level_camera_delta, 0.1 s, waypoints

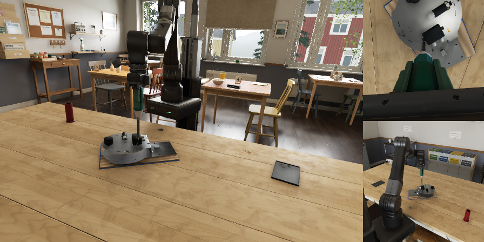R -154 232 816, -1 100 1, 15 -1 99, 31. Base. Camera 1227, 2 34 94, 100 -5 0

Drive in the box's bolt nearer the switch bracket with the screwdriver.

R496509500500501500490 B500500500
